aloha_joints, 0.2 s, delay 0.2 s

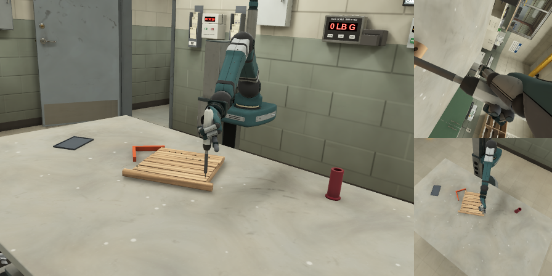R joints 69 45 83 -25 -73, 313 -748 172, -28 -89 -36, 94 -33 9, 0, tips 64 96 78, 21 32 68, 5 34 62. Torso joints 508. Base. Camera 977 -1580 501, -57 77 -29, 79 60 6
[1.210, 0.792, 1.451, -0.442, -1.269, 0.00, 0.064, 0.096, 0.078, 0.021, 0.032, 0.068, 0.005, 0.034, 0.062, 0.508, 0.000, 0.000, 0.000]

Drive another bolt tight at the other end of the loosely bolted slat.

[1.211, 0.794, 1.452, -0.441, -1.267, 0.00, 0.064, 0.095, 0.079, 0.022, 0.034, 0.063, 0.005, 0.038, 0.054, 0.508, 0.000, 0.000, 0.000]
